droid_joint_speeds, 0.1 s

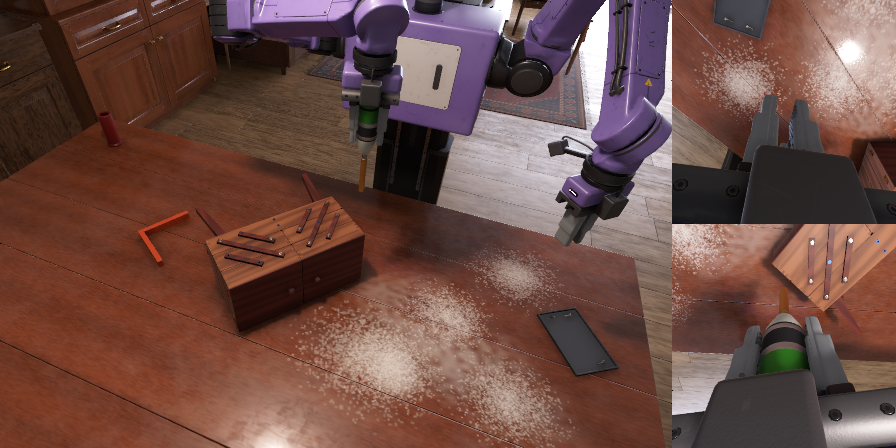R joints 109 20 98 95 -26 -128 109, 429 -4 381, 1 -1 -100, 26 -96 1, 37. L joints 167 11 -18 116 6 -56 42, 421 381 272, 0 0 -100, 66 -75 0, 14. Torso joints 758. Base. Camera 1066 182 785, -68 -25 -69, -38 93 3

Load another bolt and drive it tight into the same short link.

[0.01, 0.00, -0.01, 0.01, 0.00, 0.02, -0.01, 0.71, 0.00, 0.00, 0.00, 0.00, 0.00, 0.00, 0.00, 0.85, 0.000, 0.000, 0.000, 0.00]
